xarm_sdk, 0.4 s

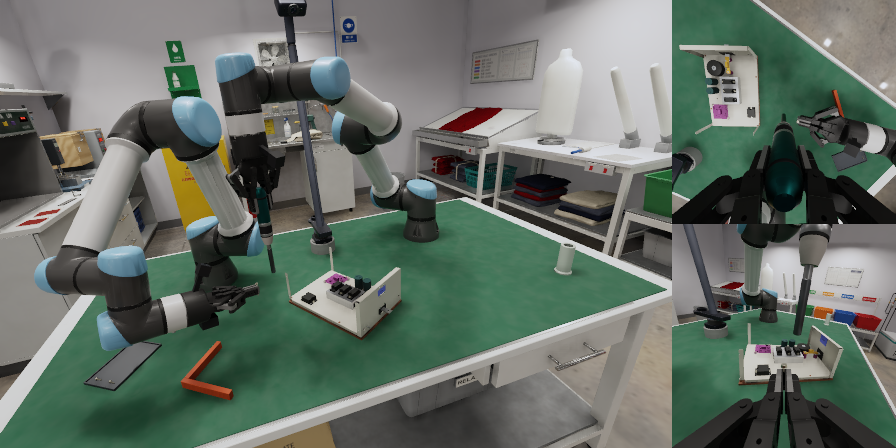R 459 -297 925, -35 93 -15, 92 36 12, 2. L 447 -229 1145, 2 1 -100, 54 -84 0, 30. Camera 1167 -251 1360, -89 24 -38, 29 95 -8
right.set_servo_cartesian([458.9, -296.8, 924.8, 142.6, -78.9, 148.4])
right.set_gripper_position(18)
left.set_servo_cartesian([446.8, -229.2, 1144.5, 179.8, -1.1, 32.9])
left.set_gripper_position(296)

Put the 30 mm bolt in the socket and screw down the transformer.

right.set_servo_cartesian([457.4, -257.7, 927.5, 181.6, -86.1, 108.5])
right.set_gripper_position(0)
left.set_servo_cartesian([446.8, -229.2, 1145.2, 179.8, -1.1, 32.9])
left.set_gripper_position(198)
